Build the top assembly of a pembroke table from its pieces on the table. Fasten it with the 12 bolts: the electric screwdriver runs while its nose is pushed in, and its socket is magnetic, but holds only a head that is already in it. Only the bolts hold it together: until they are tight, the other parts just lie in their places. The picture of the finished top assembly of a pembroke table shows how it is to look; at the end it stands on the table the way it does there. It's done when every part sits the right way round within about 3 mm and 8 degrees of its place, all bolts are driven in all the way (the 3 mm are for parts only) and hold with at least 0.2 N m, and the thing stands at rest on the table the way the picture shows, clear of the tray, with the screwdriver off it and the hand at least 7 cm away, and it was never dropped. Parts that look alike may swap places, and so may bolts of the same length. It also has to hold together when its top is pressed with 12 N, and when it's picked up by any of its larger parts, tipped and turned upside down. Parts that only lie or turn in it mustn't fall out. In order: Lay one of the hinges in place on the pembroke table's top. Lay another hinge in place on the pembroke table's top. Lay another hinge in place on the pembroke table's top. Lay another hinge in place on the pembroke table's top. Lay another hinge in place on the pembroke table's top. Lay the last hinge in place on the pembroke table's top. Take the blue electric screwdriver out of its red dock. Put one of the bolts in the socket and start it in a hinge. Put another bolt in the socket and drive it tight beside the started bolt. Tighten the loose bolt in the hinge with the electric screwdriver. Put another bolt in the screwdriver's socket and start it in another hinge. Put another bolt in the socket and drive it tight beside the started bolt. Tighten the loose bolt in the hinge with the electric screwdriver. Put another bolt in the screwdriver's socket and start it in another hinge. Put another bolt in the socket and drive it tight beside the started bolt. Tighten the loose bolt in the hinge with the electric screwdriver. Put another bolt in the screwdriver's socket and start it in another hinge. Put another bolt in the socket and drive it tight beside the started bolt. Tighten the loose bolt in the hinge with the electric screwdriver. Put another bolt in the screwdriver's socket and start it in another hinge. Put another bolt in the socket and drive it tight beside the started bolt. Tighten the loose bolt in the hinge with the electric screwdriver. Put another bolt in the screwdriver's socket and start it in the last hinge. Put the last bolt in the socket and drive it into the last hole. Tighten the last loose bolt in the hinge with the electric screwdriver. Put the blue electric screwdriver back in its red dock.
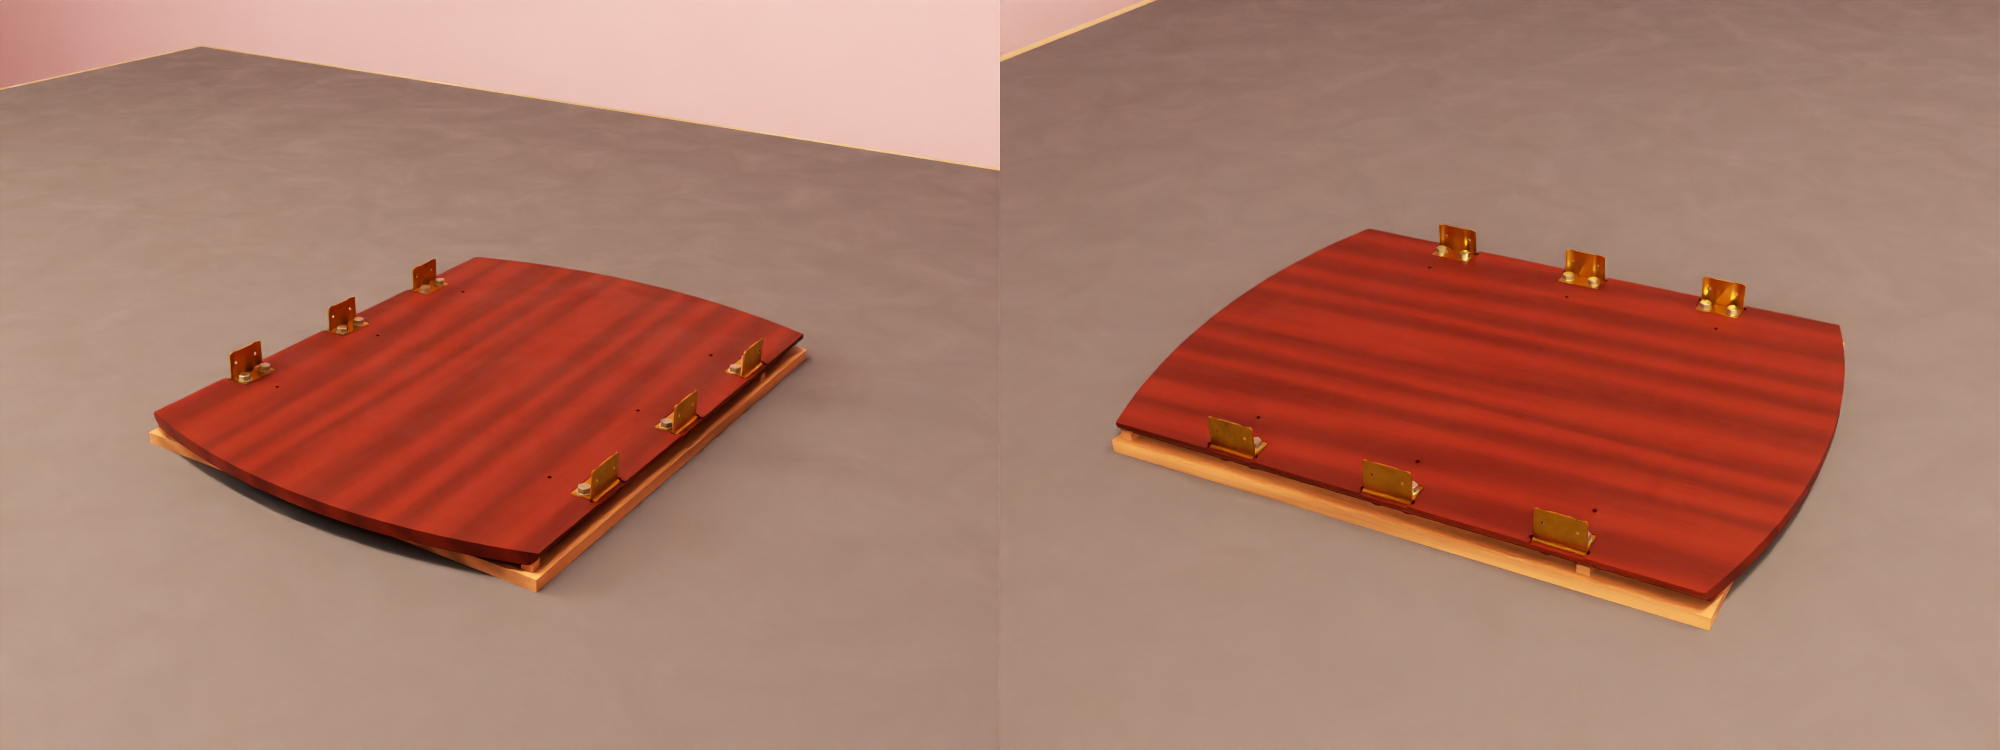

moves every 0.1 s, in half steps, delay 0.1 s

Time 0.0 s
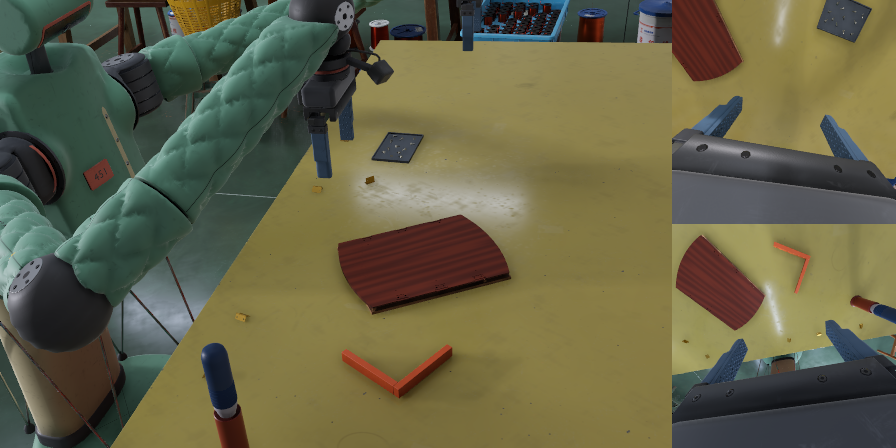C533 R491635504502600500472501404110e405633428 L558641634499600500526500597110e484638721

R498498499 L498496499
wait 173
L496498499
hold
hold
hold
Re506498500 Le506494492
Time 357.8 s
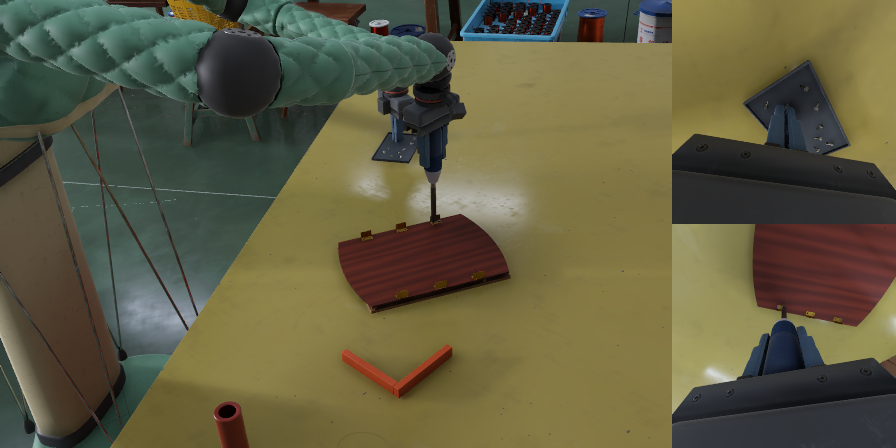C533 R533685586501600503425503434036e457592490 L521726694501600501544500410002e415642760

R496500501
R496502499
R496504499
R498506499
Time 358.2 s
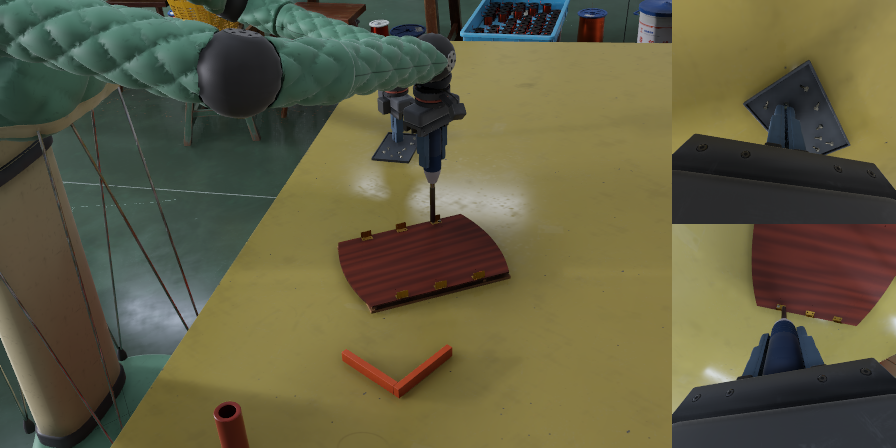C533 R533685587501600502425502434036e457592491 L521725694500600500544500410002e415642760

R498506499
R498508499
R496508499
R494508500
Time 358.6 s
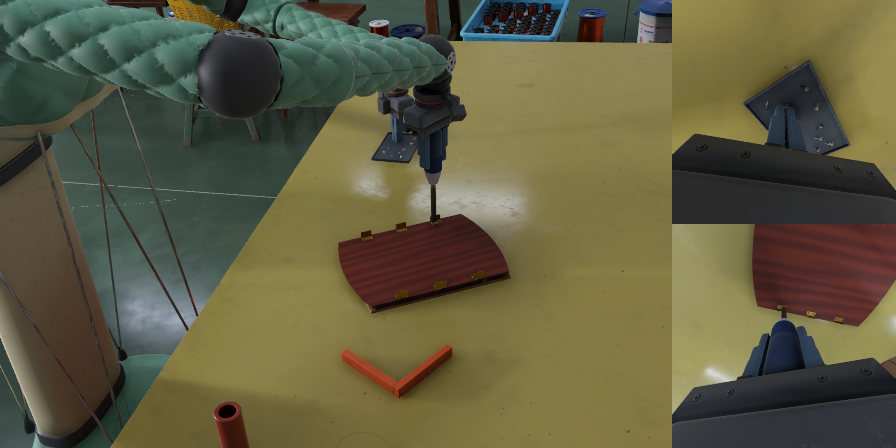C533 R534686587501600502424503434036e457592491 L521726694500600500544500410002e415642760

R493508504
R496510501
L498496499
R492510502
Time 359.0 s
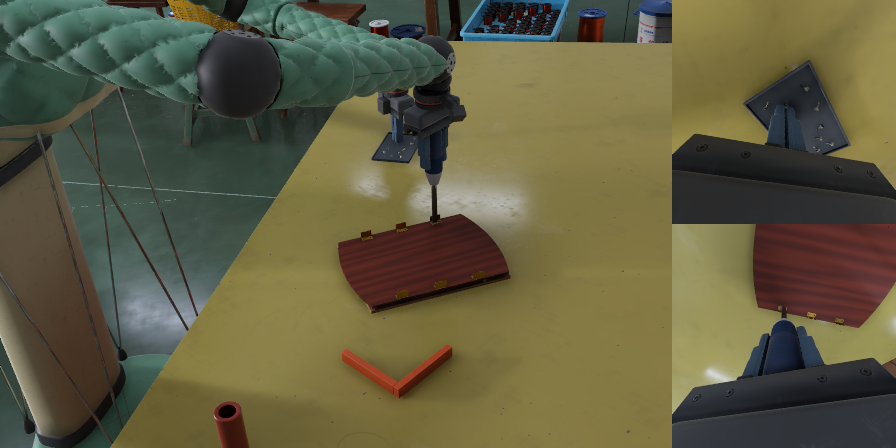C533 R534686586502600502424503434035e457592491 L521726694500600500544500410002e415642760

hold
R496512499
hold
hold
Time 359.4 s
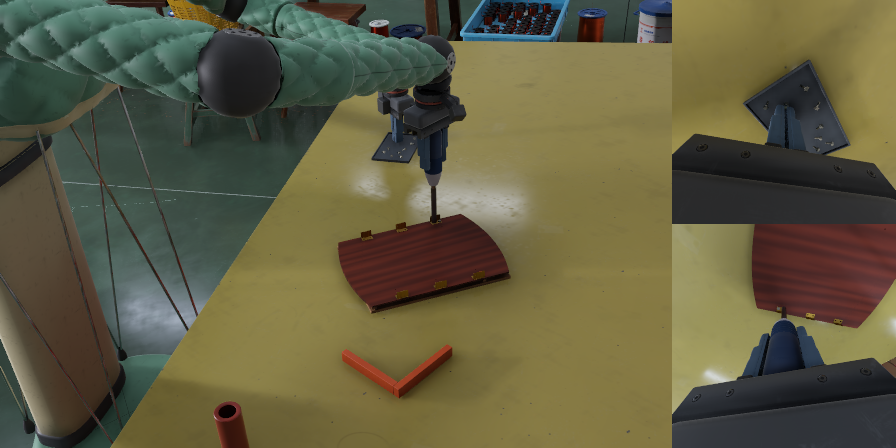C533 R533686586501600501425501434035e457592492 L521725694500600500544500410002e415642760

hold
R496508499
hold
hold
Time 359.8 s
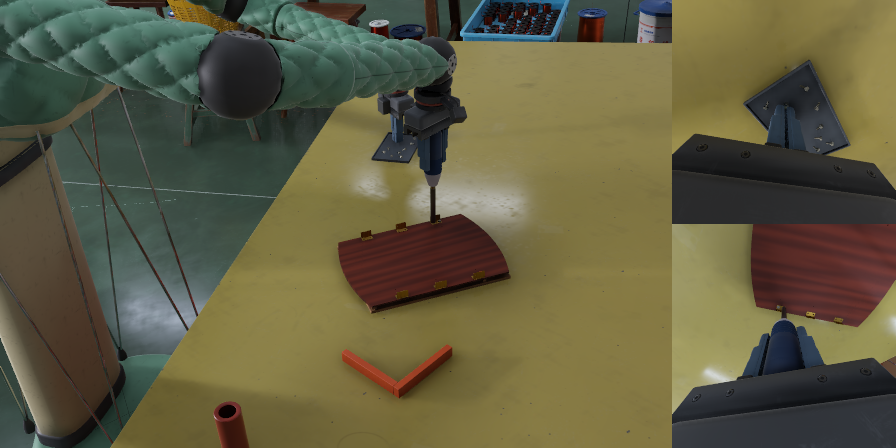C533 R533687587500600502424502434035e457593491 L521726694500600500544500410002e415642760

hold
hold
hold
hold
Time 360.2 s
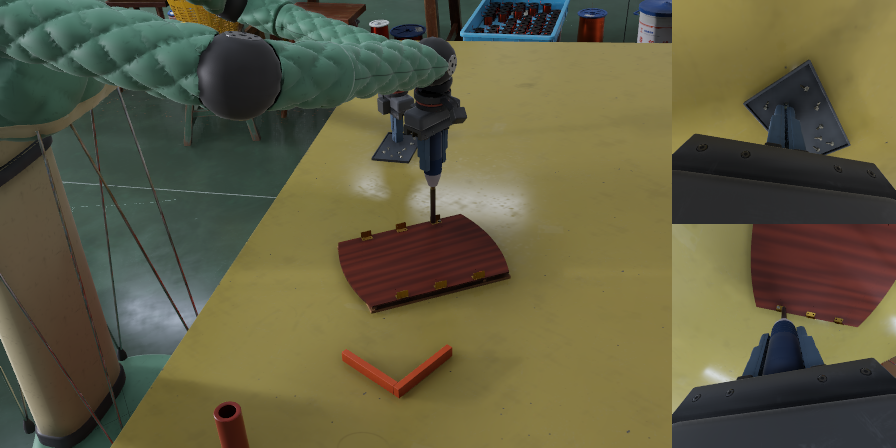C533 R533687587500600502424502434035e457593491 L521726694500600500544500410002e415642760

hold
hold
hold
hold
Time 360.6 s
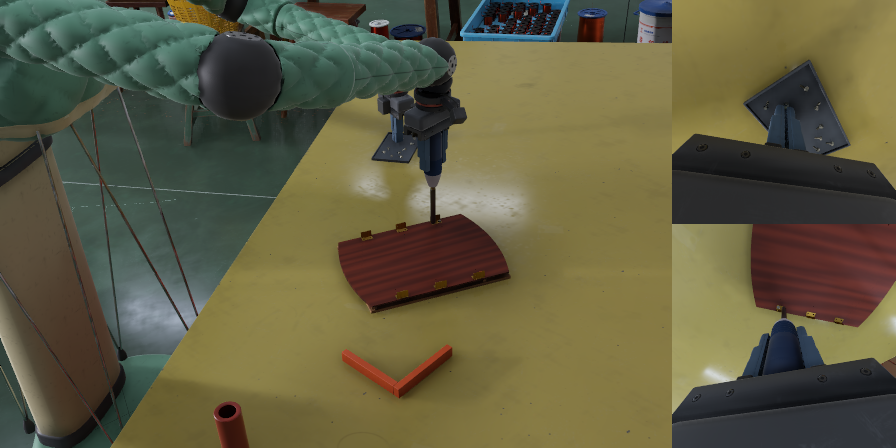C533 R533687587500600502424502434035e457593491 L521726694500600500544500410002e415642760

hold
hold
R496504499
R496502499
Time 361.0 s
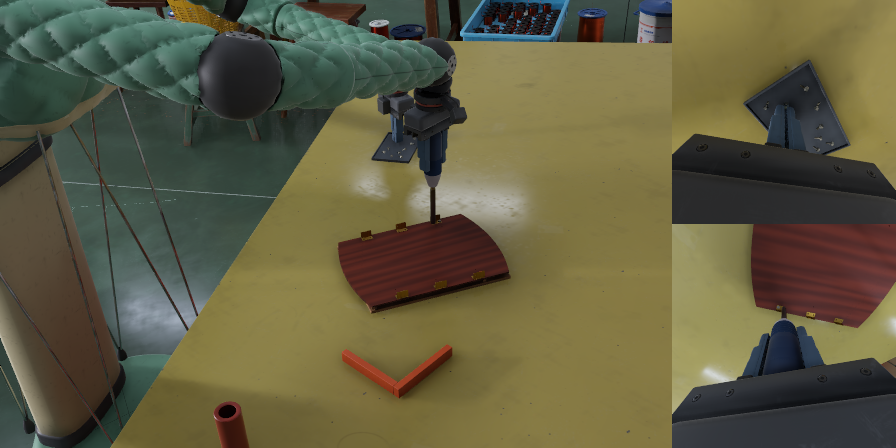C533 R533687587500600502425502434035e457593491 L521726694500600500544500410002e415642760

R496496499
R496496499
R496498499
R496504499
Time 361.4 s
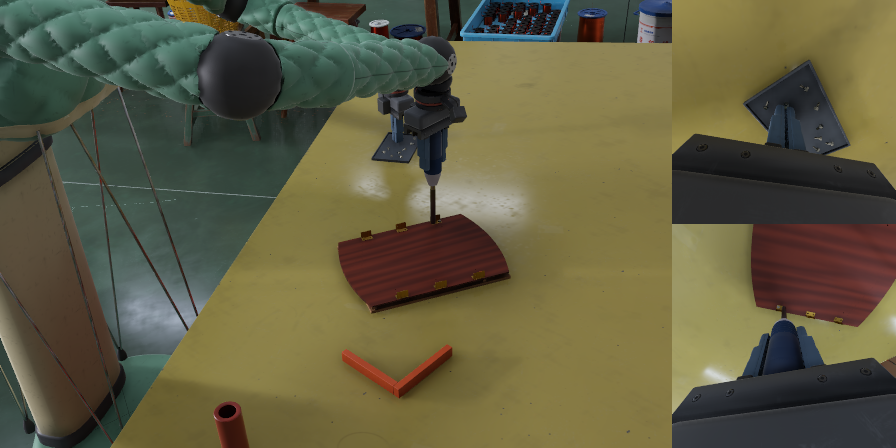C533 R533686587501600502425502434035e457593491 L521726694500600500544500410002e415642760

R496510499
R496510499
hold
R496506499
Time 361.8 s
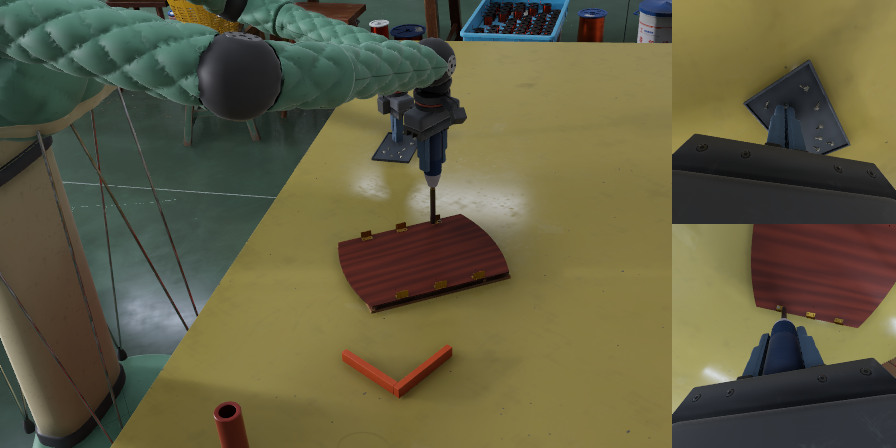C533 R533687587501600502425502434035e457593491 L521725694500600500544500410002e415642760

hold
hold
hold
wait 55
R497500497502500499500 L498490499
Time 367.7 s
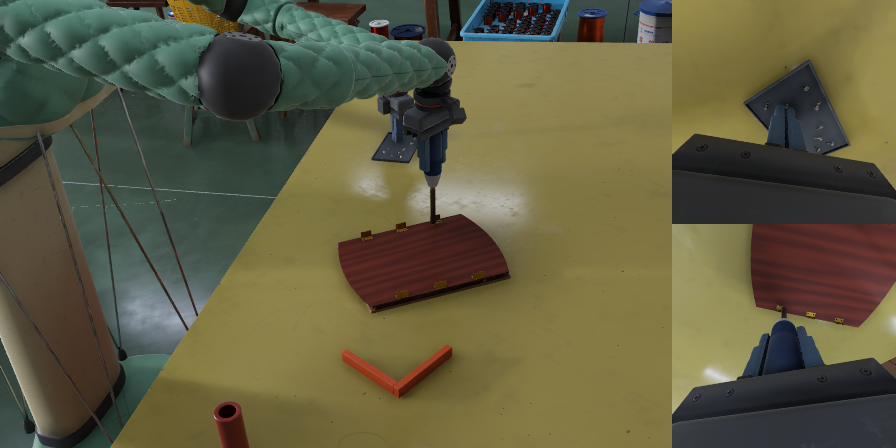C533 R533687587501600502424502435035e457593491 L521726694500600500544500410002e415642760

R498494492506500500500 L497482497500496500500
R501494481516500504500 L498472492497486503500
R503500472522500504500 L498468484493472506500
R504504468524500506500 L497466474488456510500
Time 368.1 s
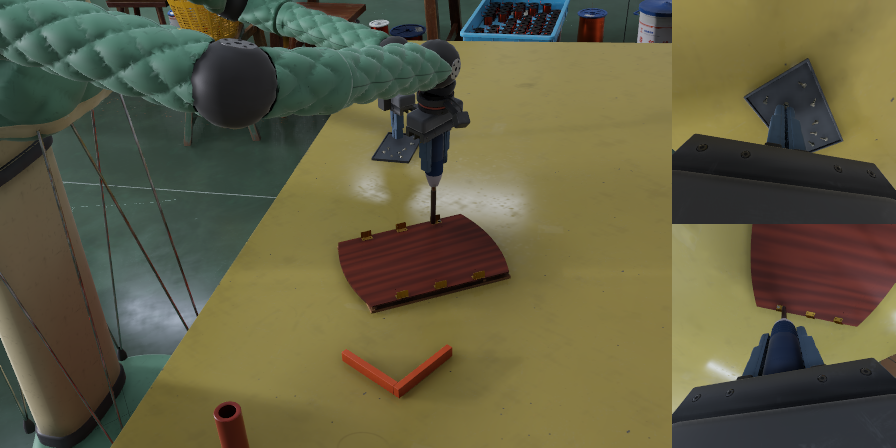C533 R534686584498599510424505435035e455594488 L521722693499600498550499413002e416642760

R504504470524500506500 L496468464485438513500e502542468
R505506472522500506500 L495474458482426517500
R505506474521500507500 L496478455483420521500
R504506476518500505500 L497480453484418525500
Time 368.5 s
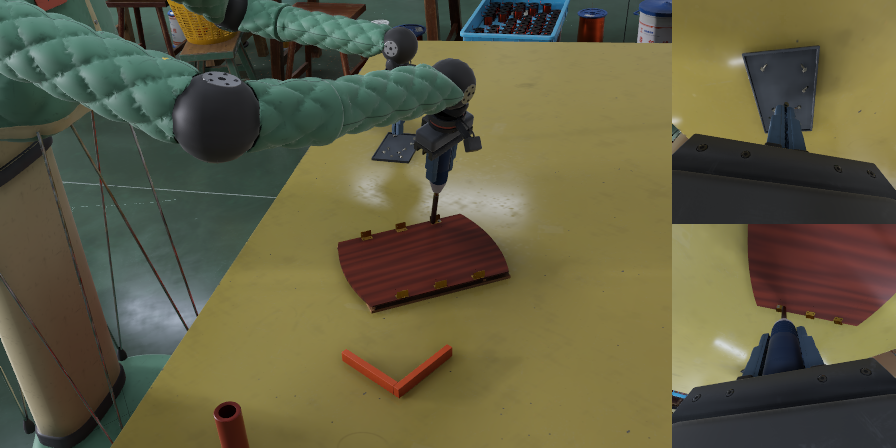C533 R536688578493596528424513436035e450602479 L520716685492599485584498446002e414648756

R502504479516500504500 L498480449483416530500e502562441
R500498485509500502500 L496480449484416533500
R498490492 L497480451487420537500
R498484494 L497482453490422540500
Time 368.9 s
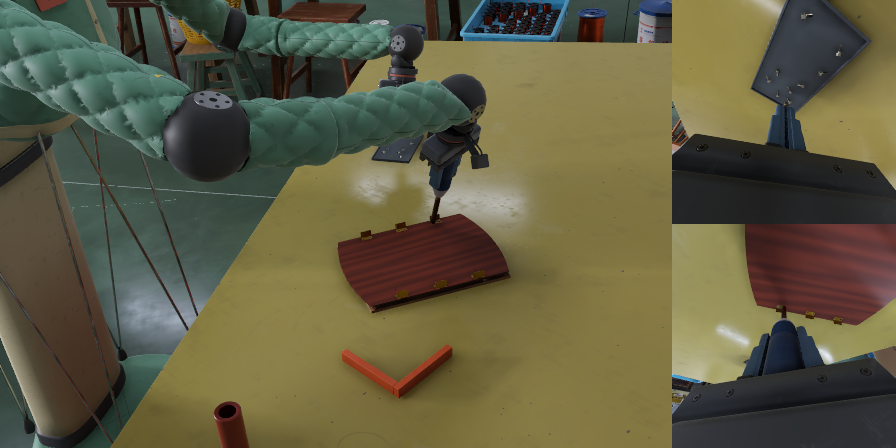C533 R537689575491592537424517438035e446607476 L520713675485593467598517504002e412659747

R499478496 L497482451490422546500
R495470504498496499500 L495484452491426548500
R491460513496492495500 L496484449492426552500e510550433
R486450531493488491500 L497486453495428555500
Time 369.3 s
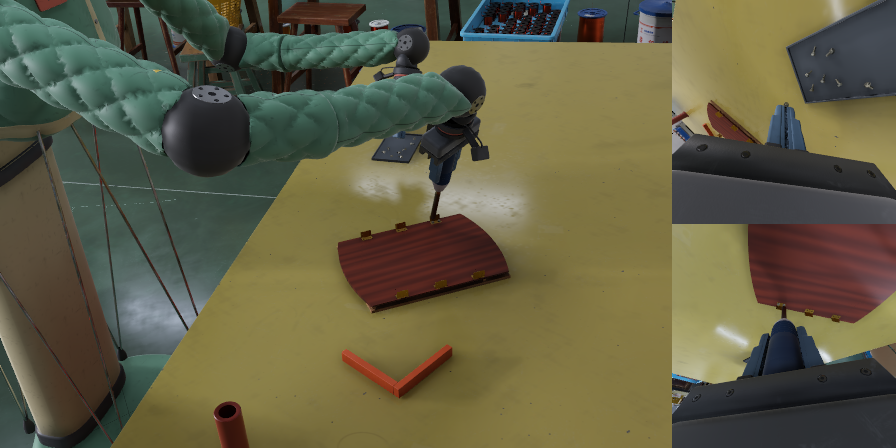C533 R536685575491593535425517436035e447605475 L519709664478584450571549551002e412668737

R482444547489484491500e529462536 L497488451496432559500
R477444567487478489500 L497488453496436561500
R473446576486476487500 L498490455497438565500
R469452581485474490500 L497492451498440569500e522518467
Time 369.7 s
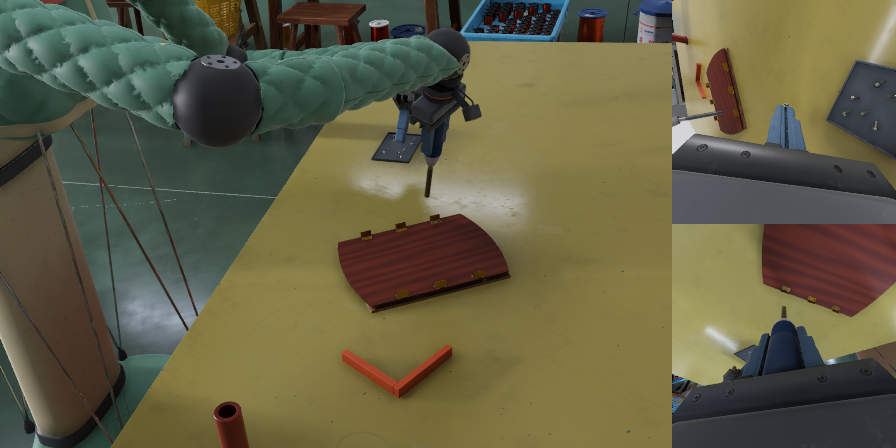C533 R533674587494596527436517425035e451596479 L519707654472570435511570571002e412676725

R470452581485474490500 L497490453500446568500e523508479
R469456583483472490500 L498490455501448572500
R469460581483472490500e538458585 L497494453502450574500
R468468579483472490500 L497496453502454576500
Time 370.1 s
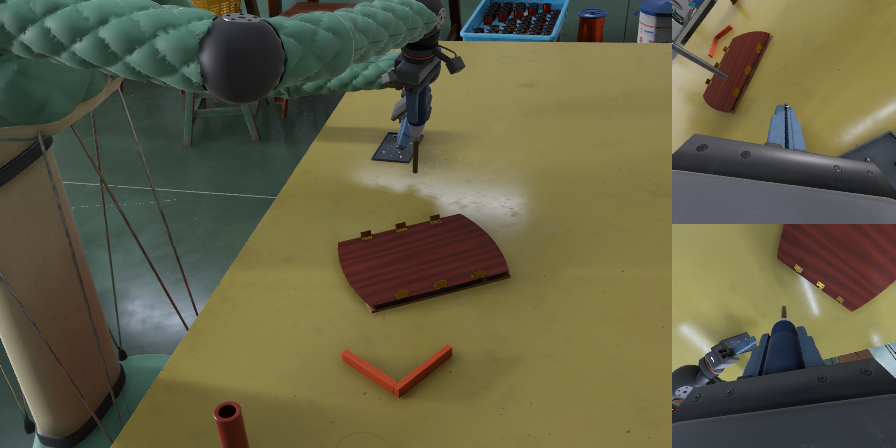C533 R527665604498599513453511412035e458587492 L519705644467554423448558563002e414680719

R470474573483474492500 L499496452503458580500
R475484561486478495500 L499496452504462582500
R483492544491484496500 L498500455504466582500
R489500526495490497500 L495500454505470579500
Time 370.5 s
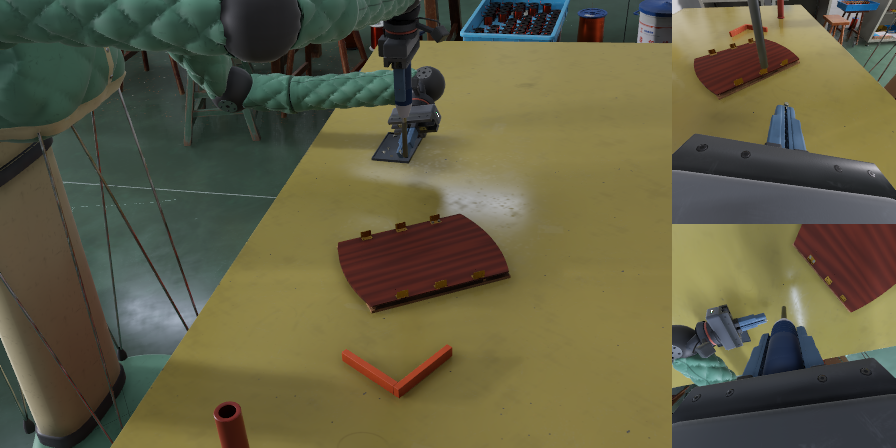C533 R522662619501600502470502405035e464579507 L519705634465536414410513542002e415685709

R493500512 L495498454505476571500
R496498501 L495494458503482555500
L494492464502488539500
L493492475502494522500
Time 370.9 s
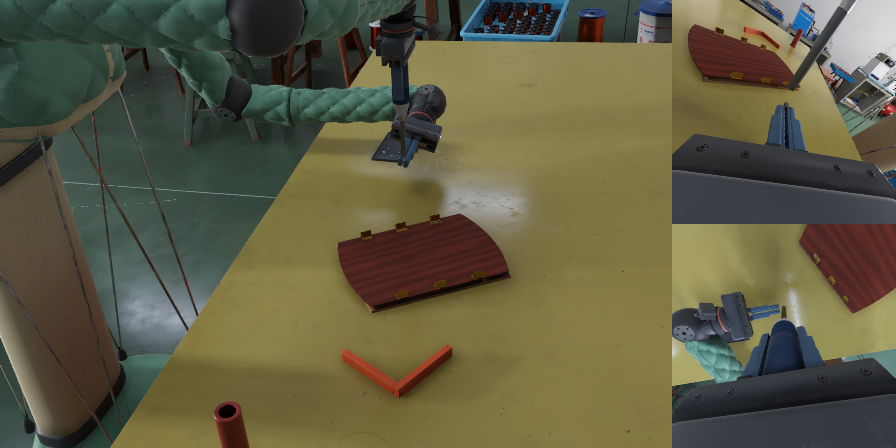C533 R521663622502600501472501404035e465579511 L519705624465522409409467527002e414689702

L494492485500498508500
L496494493
hold
L498496499500500500500
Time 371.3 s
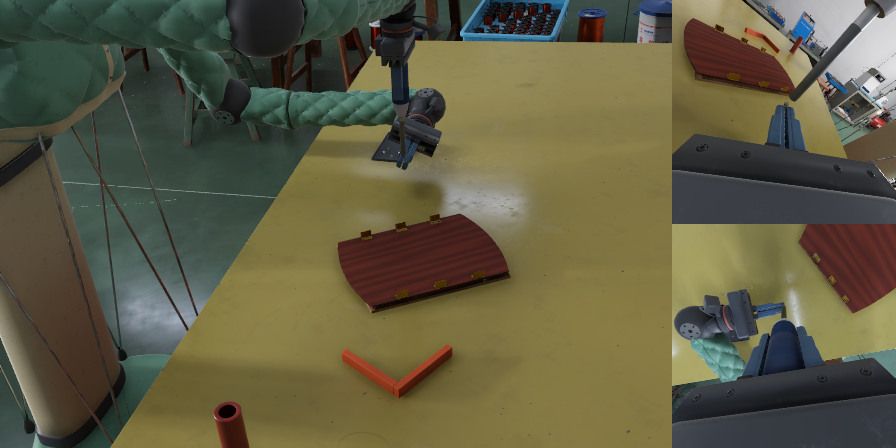C533 R521663622502600501472501404035e465579511 L519704622465520408411461525002e414690700

hold
hold
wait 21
L498492499
L498486499
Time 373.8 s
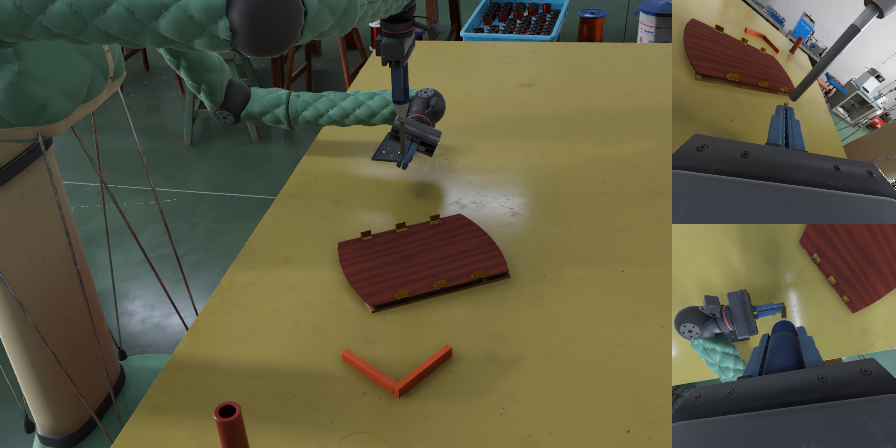C533 R521663622502600501472501404035e465579511 L519704622465520408412461525002e414690700

L498484499
L498484501
L496488501
L496490499
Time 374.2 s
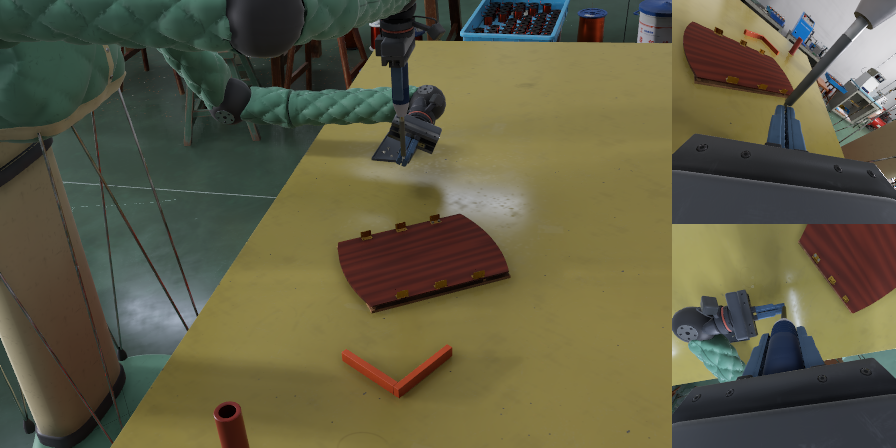C533 R521663622502600501472501404035e465579511 L519701622465520408412461525002e414689700

R496494499499500498500 L494492500
L494494500
L496496499496500485500
R499498498499500498500 L499496498491500469500
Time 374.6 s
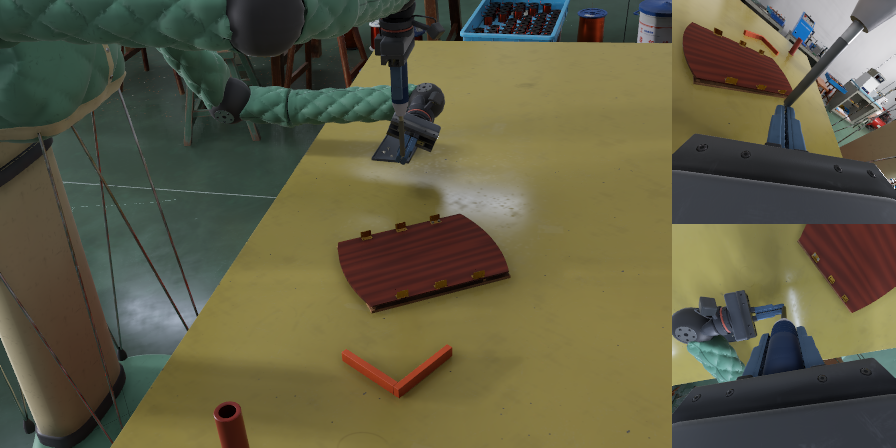C533 R521662622501600501472501404035e465579511 L518701622465520408412461525002e413689701

L501496498490500465500
R499498498499504496500 L501496498488500466500
R499498498499534496500 L503496497489500468500
R498498499499572498500 L503494497492500471500
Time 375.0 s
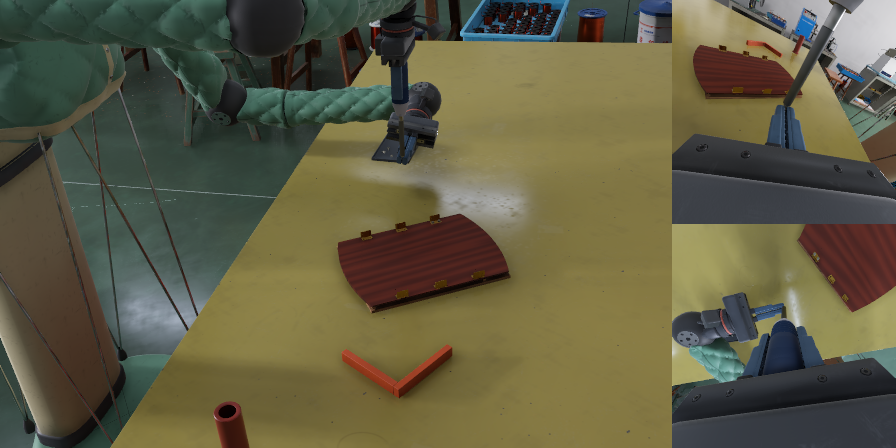C533 R521662622501600501471501404035e465579511 L519701622470521407405483526002e411691700

R498496499499594498500 L501494498495500483500
R498498501499590498500 L499494498
R498498501499526498500 L499496498498500499500
R496498501502446499500
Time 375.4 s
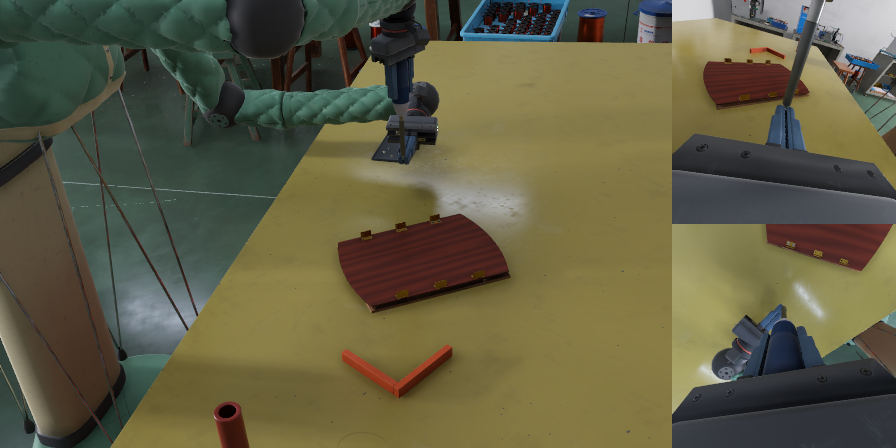C533 R521663621501600499422500437035e465580512 L520701621473522406404497527001e410691699

R496496499502406499500 L498494499
R496496499502398499500 L496494499
R498496499500398500500
R498496499500398500500 L497494497
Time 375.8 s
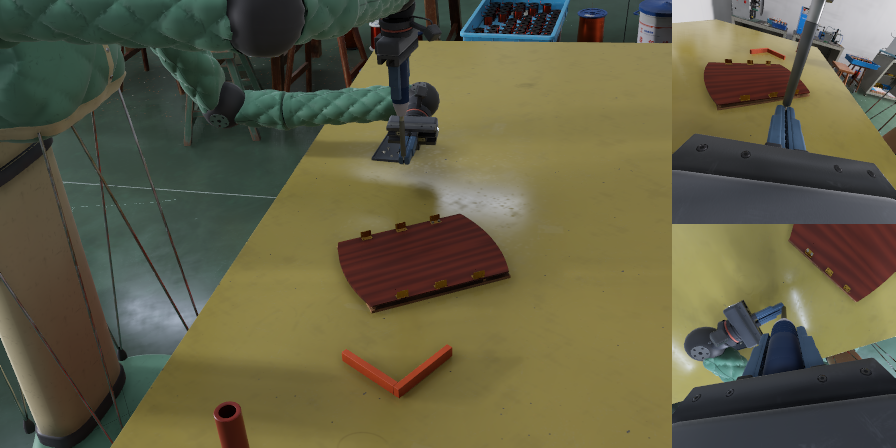C533 R521663622502600500466501406035e465579512 L520701622473521406404498527001e410691699

R498496501500402500500
R498498501502408499500 L498494501
R498498501502456499500
R498498499502512499500 L498496499
